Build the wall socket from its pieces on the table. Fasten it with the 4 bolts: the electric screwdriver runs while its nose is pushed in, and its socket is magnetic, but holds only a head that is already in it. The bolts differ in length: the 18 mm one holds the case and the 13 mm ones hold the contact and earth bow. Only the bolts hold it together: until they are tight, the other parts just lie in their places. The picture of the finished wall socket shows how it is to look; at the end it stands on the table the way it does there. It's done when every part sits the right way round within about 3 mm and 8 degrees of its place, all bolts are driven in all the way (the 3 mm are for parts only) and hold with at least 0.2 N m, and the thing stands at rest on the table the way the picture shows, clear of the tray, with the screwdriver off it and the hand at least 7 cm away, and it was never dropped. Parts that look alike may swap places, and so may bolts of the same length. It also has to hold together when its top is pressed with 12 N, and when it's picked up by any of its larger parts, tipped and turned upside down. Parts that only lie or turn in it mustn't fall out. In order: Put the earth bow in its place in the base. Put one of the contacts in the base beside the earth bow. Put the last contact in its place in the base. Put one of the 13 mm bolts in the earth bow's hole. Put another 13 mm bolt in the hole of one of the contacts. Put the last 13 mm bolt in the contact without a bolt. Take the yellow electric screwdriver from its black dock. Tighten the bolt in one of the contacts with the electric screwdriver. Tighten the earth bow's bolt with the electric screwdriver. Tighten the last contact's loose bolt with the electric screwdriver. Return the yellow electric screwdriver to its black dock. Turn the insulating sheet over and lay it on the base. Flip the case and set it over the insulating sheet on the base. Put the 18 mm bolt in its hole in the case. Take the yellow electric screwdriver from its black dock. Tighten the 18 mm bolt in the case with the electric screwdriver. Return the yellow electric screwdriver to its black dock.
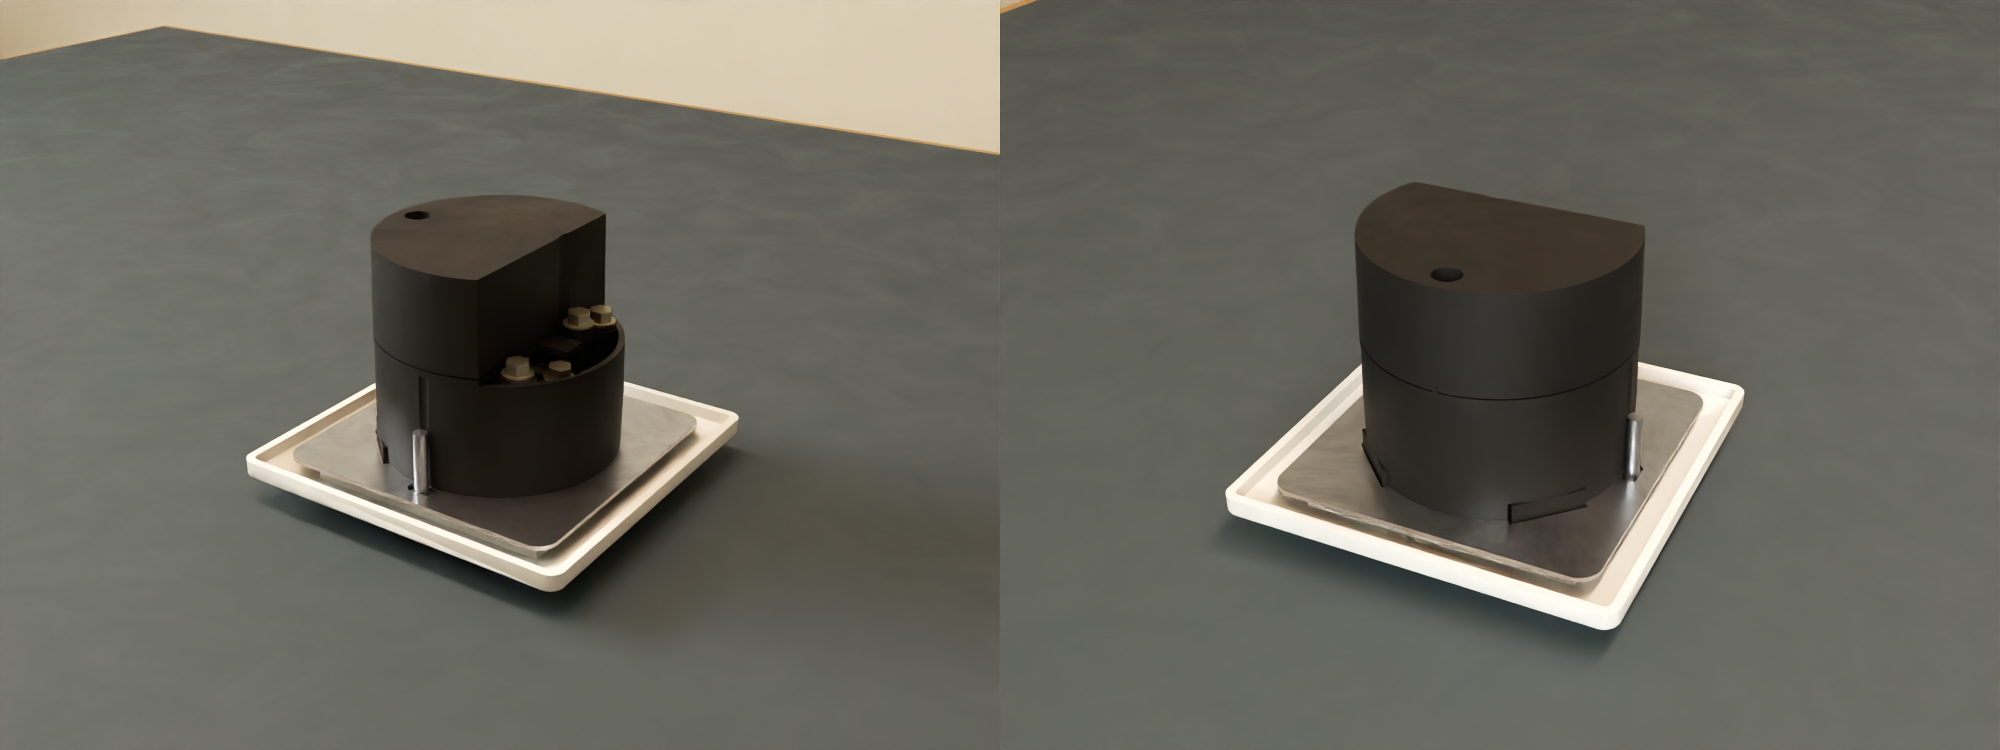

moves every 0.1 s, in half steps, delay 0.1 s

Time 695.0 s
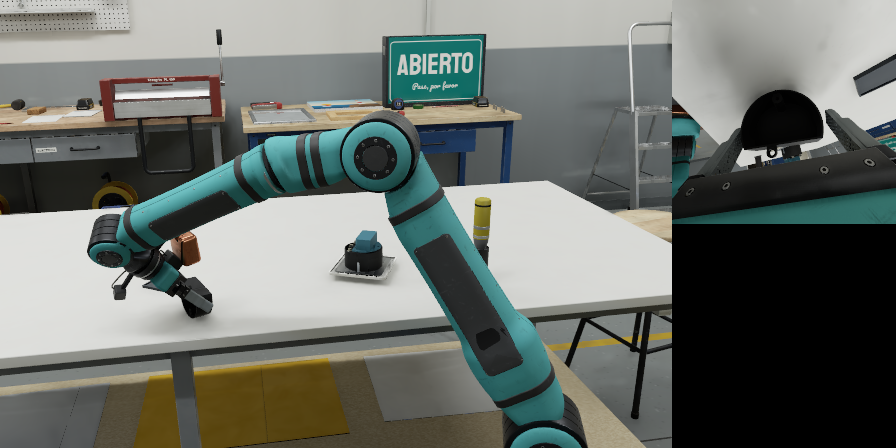C518 R419641557553572545442492581110

R486468485
R478456479499500502500
R475450477498500506500
R476452478495500511500
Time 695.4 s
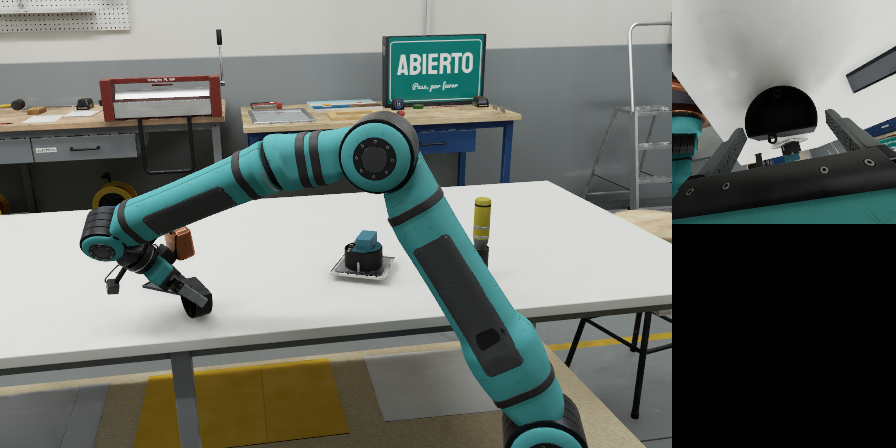C518 R416636555553572545442492581110

R484466484487498518500
R493480490482496526500
R500494497477496533500
R503500500475496536500
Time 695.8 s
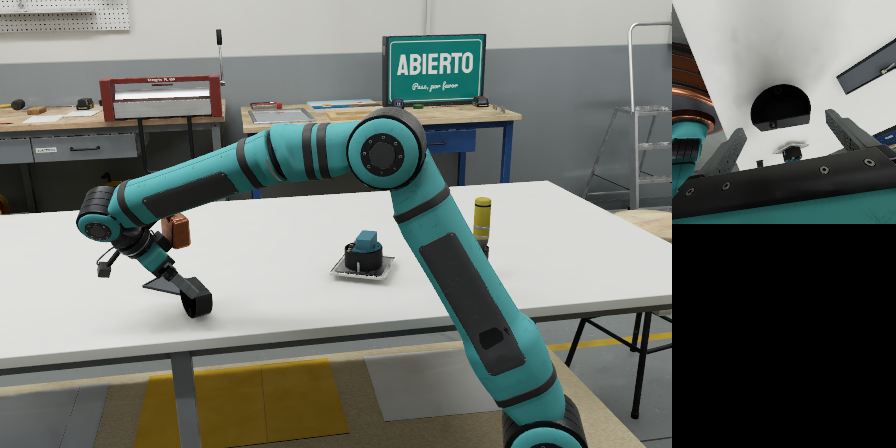C518 R413631553542582539442491581110

R504502501473496537500
R504502501472496539500
R506502502474496540500
R506500502474496540500
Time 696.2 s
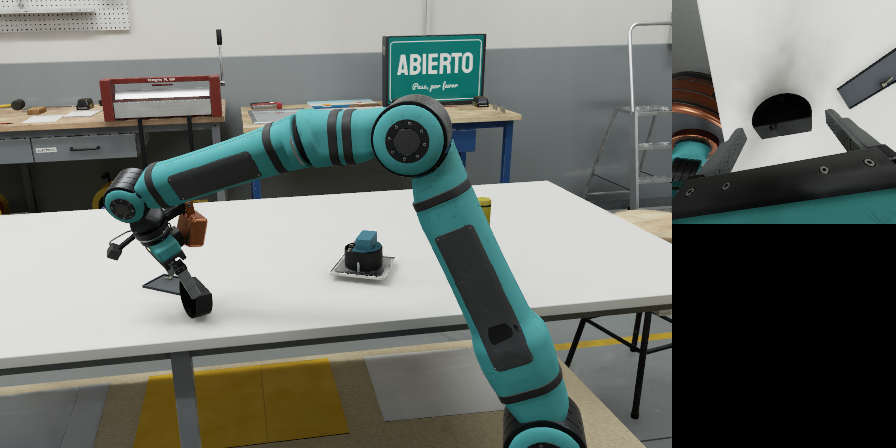C518 R413632553522594526442491581110

R504502501474496540500
R504500501472496539500
R504500501472496539500
R503496502472496539500
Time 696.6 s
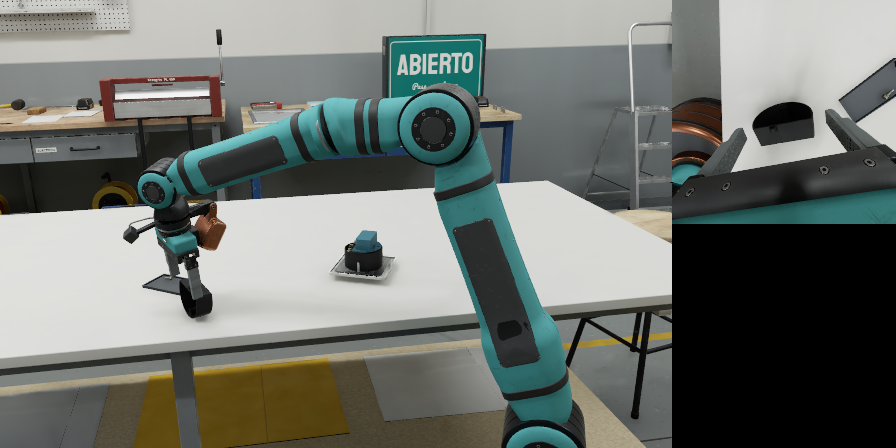C518 R414633554502599512442491581110

R503496502472496539500
R504494501472496539500
R504494501473496538500
R506494502475496539500
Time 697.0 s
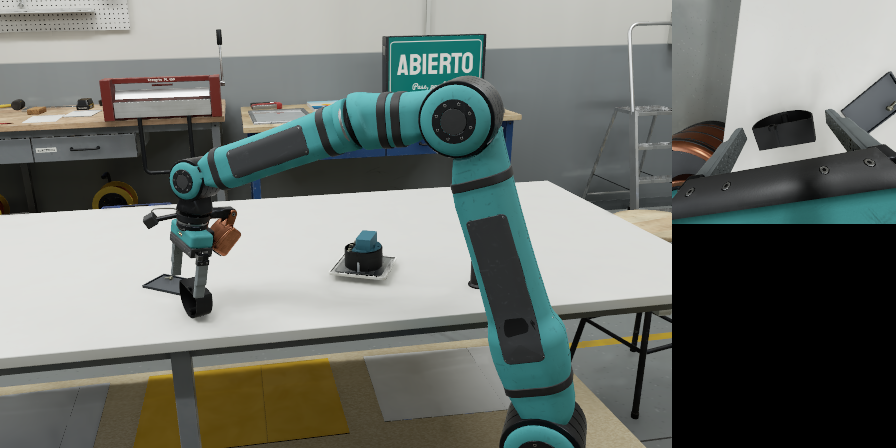C518 R414633554480598496442491581110

R504494501475498539500
R504494501474498540500
R504492501472496539500
R504492501472496539500
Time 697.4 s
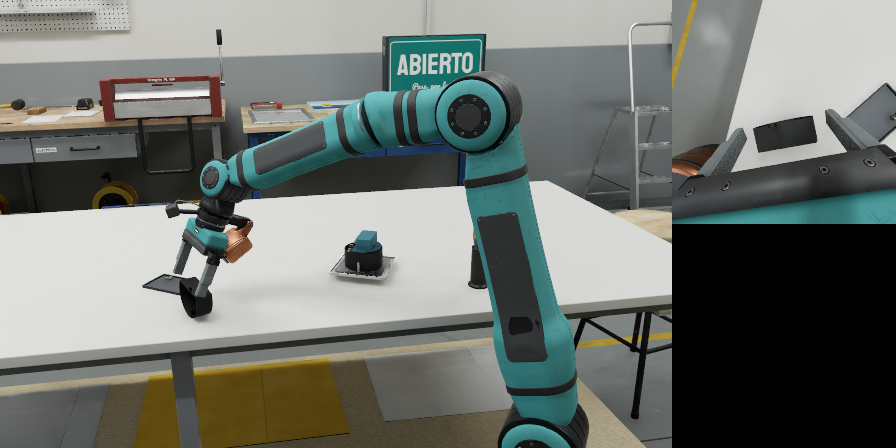C518 R415632554459589481443491581110

R506490502472496539500
R508490503473498538500
R508488503474496538500
R507490505475496536500
